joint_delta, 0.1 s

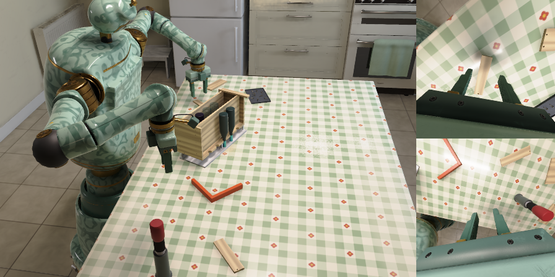R joints 117 79 -91 121 -124 126 -30, 400 -370 1013, 0 1 -100, 48 -87 -1, 33. L joints 79 103 -94 125 101 -78 2, 297 471 819, 0 0 -100, 70 71 0, 58. Torso joints 258. Base. Camera 739 -1306 1723, -19 82 -54, 98 20 -4

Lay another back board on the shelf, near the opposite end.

L494495490496486516493491 B500500500
